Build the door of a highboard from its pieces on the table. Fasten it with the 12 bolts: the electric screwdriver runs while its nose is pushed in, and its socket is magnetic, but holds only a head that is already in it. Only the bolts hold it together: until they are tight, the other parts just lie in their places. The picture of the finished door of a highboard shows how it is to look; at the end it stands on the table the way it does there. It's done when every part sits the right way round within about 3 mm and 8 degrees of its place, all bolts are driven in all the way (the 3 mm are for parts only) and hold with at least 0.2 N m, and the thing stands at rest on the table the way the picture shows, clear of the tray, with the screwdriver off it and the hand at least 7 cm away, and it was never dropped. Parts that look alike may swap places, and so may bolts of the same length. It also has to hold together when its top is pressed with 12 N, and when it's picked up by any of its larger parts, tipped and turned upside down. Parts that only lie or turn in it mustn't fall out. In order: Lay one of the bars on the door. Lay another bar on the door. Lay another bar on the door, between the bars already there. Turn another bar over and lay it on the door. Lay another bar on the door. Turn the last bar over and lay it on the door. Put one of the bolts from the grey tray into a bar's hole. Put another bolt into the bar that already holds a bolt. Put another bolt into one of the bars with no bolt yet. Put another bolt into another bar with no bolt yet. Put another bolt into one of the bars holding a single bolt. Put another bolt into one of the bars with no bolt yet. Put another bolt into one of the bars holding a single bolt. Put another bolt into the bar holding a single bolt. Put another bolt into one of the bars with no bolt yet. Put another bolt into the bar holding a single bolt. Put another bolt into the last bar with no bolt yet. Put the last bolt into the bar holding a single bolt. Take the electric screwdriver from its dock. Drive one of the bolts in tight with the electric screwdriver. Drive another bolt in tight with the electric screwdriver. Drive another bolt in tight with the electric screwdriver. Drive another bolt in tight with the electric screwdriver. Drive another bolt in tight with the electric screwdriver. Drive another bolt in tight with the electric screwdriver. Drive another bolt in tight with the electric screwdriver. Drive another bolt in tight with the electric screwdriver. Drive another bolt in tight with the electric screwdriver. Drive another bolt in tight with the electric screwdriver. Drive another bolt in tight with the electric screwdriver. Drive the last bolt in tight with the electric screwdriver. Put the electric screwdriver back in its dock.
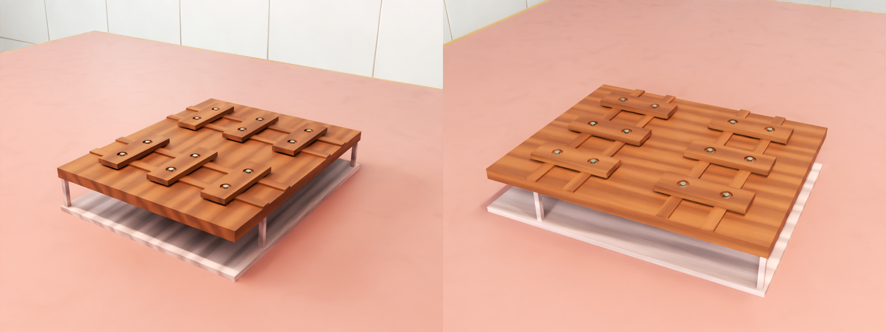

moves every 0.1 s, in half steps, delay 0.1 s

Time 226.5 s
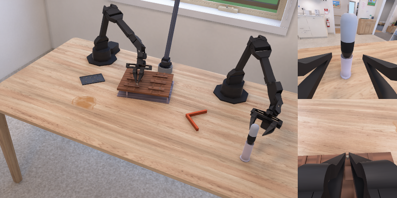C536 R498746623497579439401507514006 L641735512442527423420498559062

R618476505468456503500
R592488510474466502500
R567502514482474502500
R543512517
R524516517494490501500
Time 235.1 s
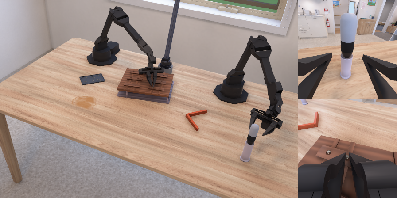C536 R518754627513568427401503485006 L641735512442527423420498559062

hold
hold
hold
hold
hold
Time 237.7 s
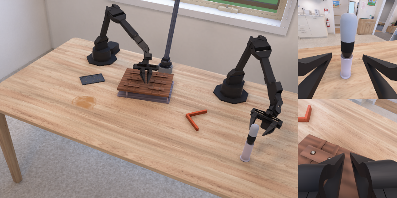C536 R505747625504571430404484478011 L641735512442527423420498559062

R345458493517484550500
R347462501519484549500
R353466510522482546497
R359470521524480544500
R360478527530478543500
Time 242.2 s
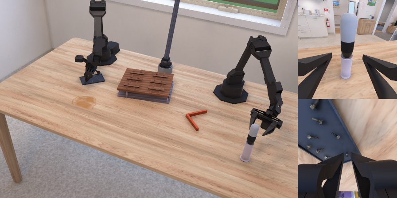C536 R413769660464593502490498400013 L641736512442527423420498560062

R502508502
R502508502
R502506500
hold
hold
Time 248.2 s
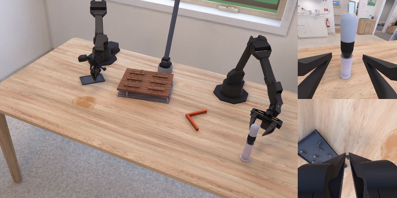C536 R429759648485599497487495401006 L641736512442527423420498560062

R639442424488504454500
R641444432490504455500
R645448444490504455500
R649450453490502455500
R653452458490504455500
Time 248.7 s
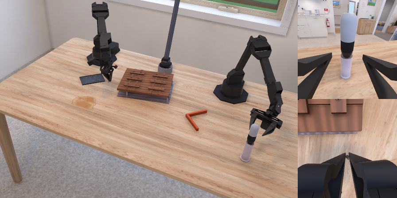C536 R457751635517598492482496402006 L641736512442527423420498560062

R653454462493504457500
R654458472493504457500
R654460483494504456500
R652462493494504456500
R651464498497506458500
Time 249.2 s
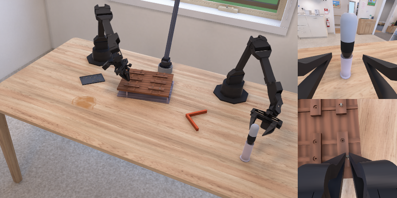C536 R485746630544589490478500402006 L641736512442527423420498560062

R652466503497504458500
R656470509497504458500
R653474518497504460500
R647480525498504462500
R630488533501504467500
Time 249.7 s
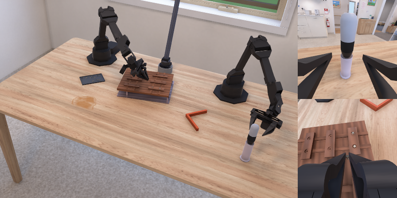C536 R513744633565575489476507403006 L641736512442527423420498560062

R609496538502504471500
R582504537504502479500
R558508532503502485500
R538510522
R522508516
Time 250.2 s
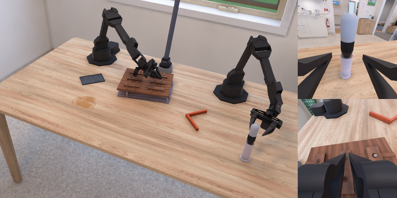C536 R531746640575565489476513404006 L641736512442527423420498560062

R512506510
R508502508
hold
hold
hold
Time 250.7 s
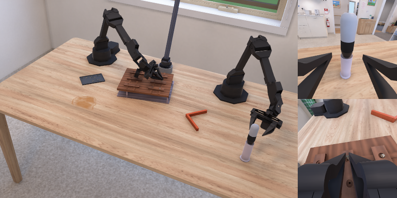C536 R532749641576564489475513404006 L641736512442527423420498560062

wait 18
R506492501
R504496499
R502498500
R502500500
R505498503
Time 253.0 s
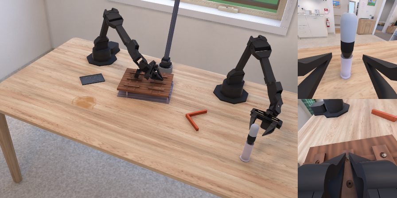C536 R532750641576564489475513404006 L641736512442527423420498560062

R508496507
R503492503
R495490495
R490488492
R492488492
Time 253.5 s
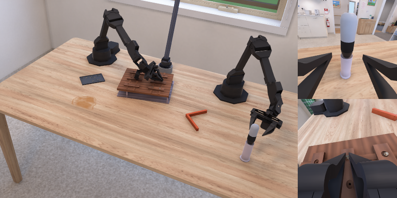C536 R532751642576564489475513404006 L641736512442527423420498560062

R499490496
R511490502
R515490505
hold
R506488501
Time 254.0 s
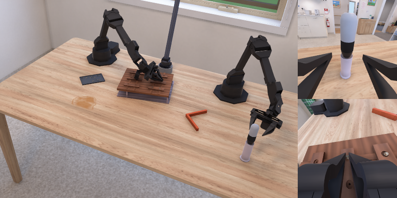C536 R532752642576564489475513404006 L641736512442527423420498560062

R494486493
R492486492
R492488490
R499488496
R509490504
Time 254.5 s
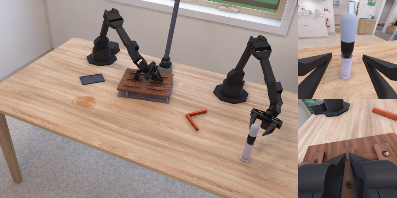C536 R532752642576564490476513404006 L641736512442527423420498560062

R514492507
hold
R511494506
R507494503
R504496501
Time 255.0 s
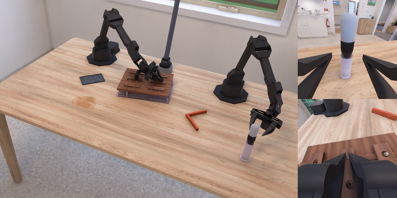C536 R532752641576564489475513404006 L641736512442527423420498560062

hold
hold
hold
hold
hold
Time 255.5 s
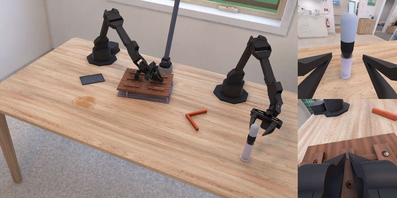C536 R532752641576564489475513404006 L641736512442527423420498560062

hold
hold
hold
hold
hold
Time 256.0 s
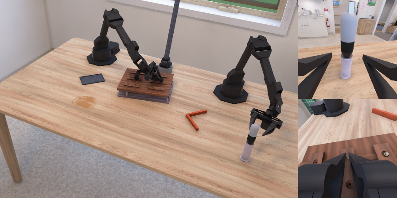C536 R532752641576564489475513404006 L641736512442527423420498560062

hold
hold
hold
hold
hold
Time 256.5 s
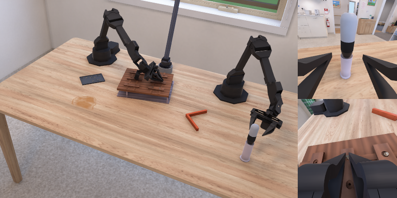C536 R532752641576564489475513404006 L641736512442527423420498560062

hold
hold
hold
hold
hold
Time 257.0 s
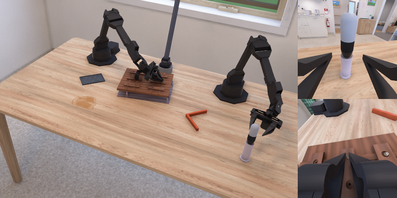C536 R532752641576564489475513404006 L641736512442527423420498560062

R504496501498500498514
R504496501498500498505
hold
hold
R503482497498500498500
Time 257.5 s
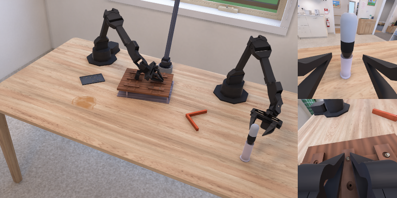C536 R533752642576564489475513404010 L641736512442527423420498560062

R507458492495500495500
R504442489493500495500
R501434485490500494500
R486430483487500497500
R467430481484500501500
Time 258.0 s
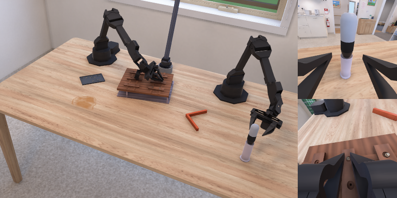C536 R533751642576564490476513404011 L641736512442527423420498560062

R437434475479498509500
R405442468473494518500
R382450465469490525500
R369456461465488528500
R364460466464486530500
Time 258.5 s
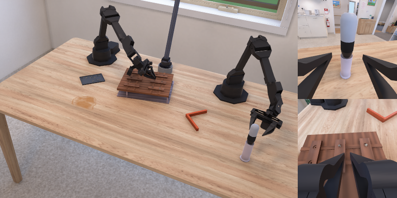C536 R521746639570570486479501402011 L641736512442527423420498560062

R361464473465484534500
R357466482465484536505
R357468492467482538500
R353472502467480538500
R349478511470480539497
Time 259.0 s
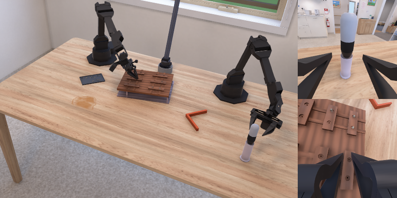C536 R491745634551583477496475403016 L641736512442527423420498560062

R346484517470478541500 L501480496
R349492521473478543500
R351500531475476544500
R349506541477474546500
R351512549480474547500
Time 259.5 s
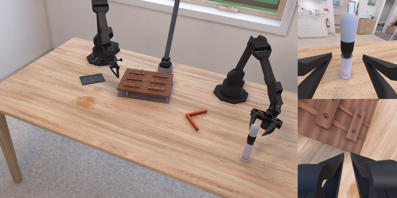C536 R465746638532590470518463409013 L641736512442527423420498560062

R358516552482472547500
R365520558484470549500
R371522567488468550500
R376522576491466551500
R383524583493466551500
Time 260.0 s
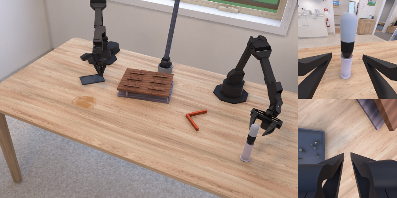C536 R435753651506594466552468421013 L641736512442527423420498560062

R394526585496466548500
R404528585498466548500
R421532577501470541500
R440532560501478533500
R460532542500486520500
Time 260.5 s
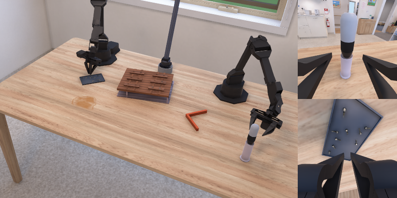C536 R416760668484593466575489435013 L641736512442527423420498560062

R474530522501492512500
R484526510
R491520504
hold
R496506501
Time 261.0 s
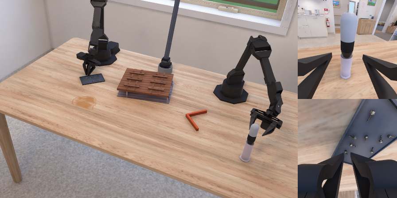C536 R412766672480592466579495439013 L641736512442527423420498560062

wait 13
R498498498
hold
hold
hold
hold
hold
R498500498
R498506498
R498512498
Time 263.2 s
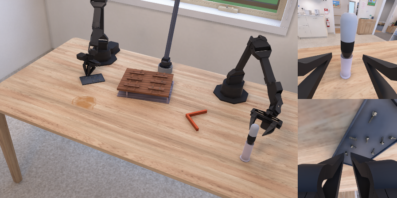C536 R412767672480592466579495439013 L641736512442527423420498560062

R496518501
R497518503
hold
hold
hold
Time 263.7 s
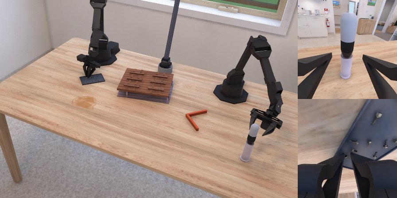C536 R412770672480592466579495439013 L641736512442527423420498560062

hold
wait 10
R498502500500502500487
hold
hold
hold
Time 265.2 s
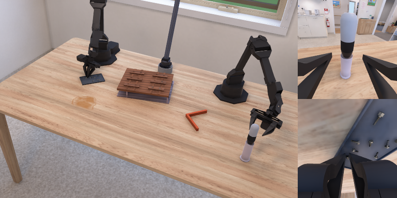C536 R412770672479592466579495439006 L641736512442527423420498560062

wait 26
R501496496498500498500
R501488487496500501500
R502478483494500499500
R506468480
R516454470491502496500
R527444457491506488500
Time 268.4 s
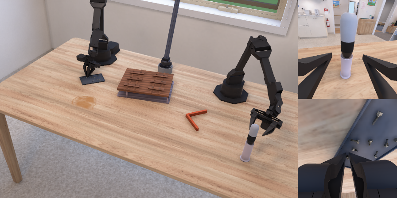C536 R412769672479592466579495439006 L641736512442527423420498560062

R551440442491514477500
R574438424491524467500
R597434411493530459500
R616434403496532452500
R626434405497532449500
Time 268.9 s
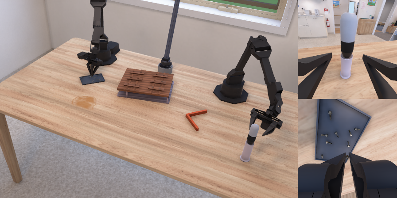C536 R423759662491594466567480429006 L641736512442527423420498560062

R636436413499532449500
R643440426503532448500
R650442436505530450500
R652446446509528449500
R656448454512524450500
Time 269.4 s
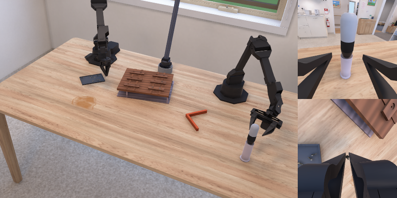C536 R449750648515594469539465415006 L641736512442527423420498560062

R656452464514522452500
R654458474514522454500
R654464485515520456500
R656470492517520455500
R660472500521518454500
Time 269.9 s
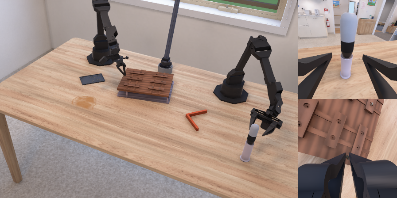C536 R478745643539589475513468406006 L641736512442527423420498560062

R661472506523518456500
R663474513525516456500
R660474522525516458500
R658476531528514459500
R656478537530512459500
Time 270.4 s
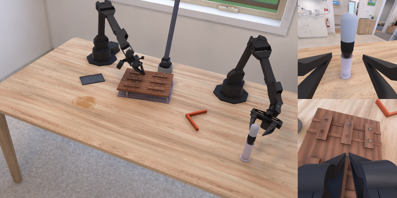C536 R508744647560579485495486401006 L641736512442527423420498560062

R647480544529510463500
R635484546527510465500
R610490545523508473500
R582500539518506480500
R551506528511504485500
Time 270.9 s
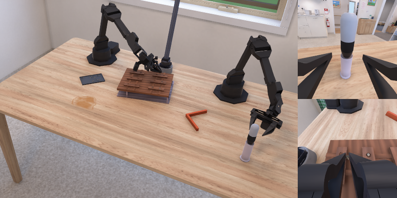C536 R532745657574567496488508401006 L641736512442527423420498560062

R528508516
R515508511
R506508511
R506502509500500498500
hold
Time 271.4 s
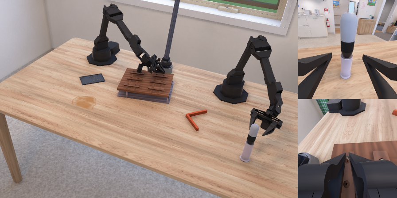C536 R536749659577564497486513402006 L641736512442527423420498560062

hold
R505492505
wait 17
R505492503
R503496503
R501500504
R501502504
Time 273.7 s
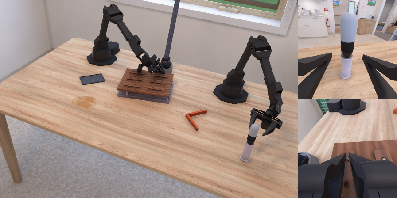C536 R536749660577564497486513402006 L641736512442527423420498560062

R503502503
R510496506
hold
R502492500
R494492493
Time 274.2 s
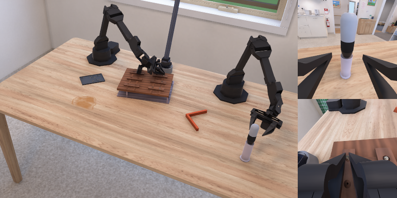C536 R536751660577564497486513402006 L641736512442527423420498560062

R492494492
R494494493
R502496500
R510496506
R510496508
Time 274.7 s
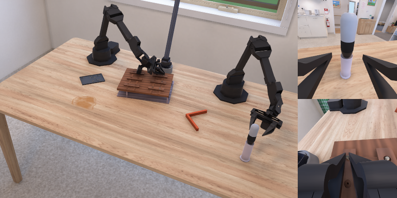C536 R536751660577564498487513402006 L641736512442527423420498560062

R506496507
R496498501
R491496496
hold
R496498499
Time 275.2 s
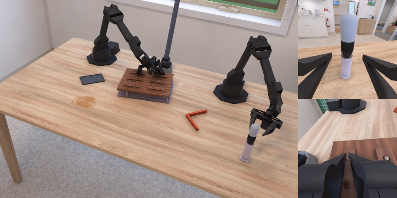C536 R536751660577564497486512402006 L641736512442527423420498560062

R505498505
R510498510
hold
R508496510
R503496505
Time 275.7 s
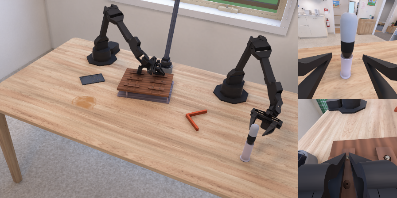C536 R536752660577564497486512402006 L641736512442527423420498560062

R501496504
R500496502
hold
hold
hold
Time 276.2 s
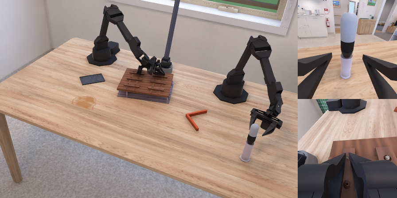C536 R536752660577564497486513402006 L641736512442527423420498560062

hold
hold
hold
hold
hold
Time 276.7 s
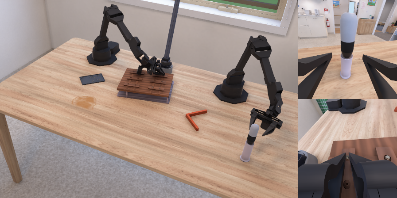C536 R536752660577564497486513402006 L641736512442527423420498560062

hold
hold
hold
hold
hold
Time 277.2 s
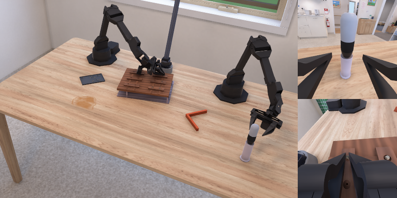C536 R536752660577564497486513402006 L641736512442527423420498560062

hold
hold
hold
hold
hold
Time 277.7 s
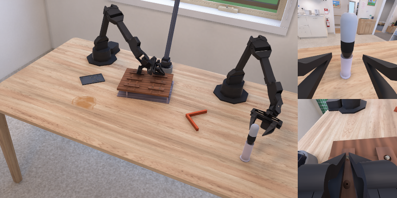C536 R536752660577564497486513402006 L641736512442527423420498560062

hold
R500496502500498500515
R500496502500498500505
hold
hold
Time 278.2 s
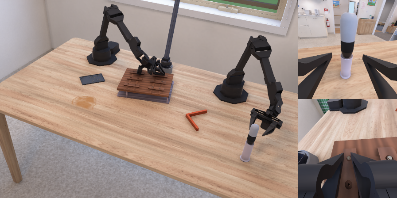C536 R536752661577564498487513402014 L641736512442527423420498560062

R501488496498500498500
R504468491495502495500
R505452487492502493500
R500442482490502494500
R489436480489500496500
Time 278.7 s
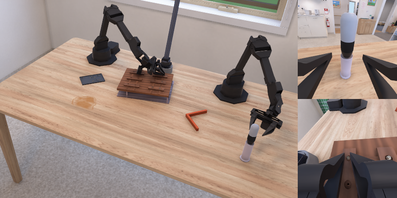C536 R536752661577564498486513402011 L641736512442527423420498560062

R473436477486498501500
R446440471479494507500
R417444459470490515500
R389450453466486522500
R371460453463484529500
